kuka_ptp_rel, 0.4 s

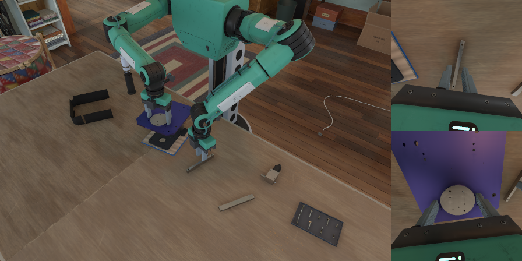R joints 91 -8 -93 68 -89 87 -118, 582 181 139, 2 0 -100, -24 97 0, 83. L joints -58 131 28 102 106 -52 24, 564 393 51, 0 0 -100, 20 98 0, 23. Torso joints 561. Base. Camera 1096 851 883, -52 -48 -70, -66 75 -2

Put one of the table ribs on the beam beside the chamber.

R: PTP_REL {A1 2.23, A2 0.05, A3 1.61, A4 -0.01, A5 1.60, A6 2.12, A7 -0.06}
R: GRIP(96.5)
